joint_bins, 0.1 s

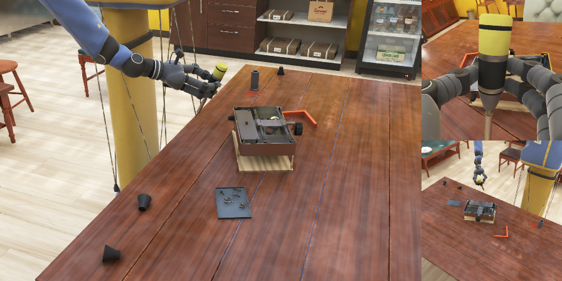R joints 64 99 -132 123 29 19 158, 439 -455 277, 72 61 -33, 54 -79 -28, 31, tips 0 -27 177, 15 26 178, -15 26 178. Torso joints 924. Base. Camera 870 -1639 757, -30 82 -48, 94 35 1

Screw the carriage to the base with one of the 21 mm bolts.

128 118 124 125 148 122 127 27 128 128 128 128 128 128 128 128 128 128 128 128 128
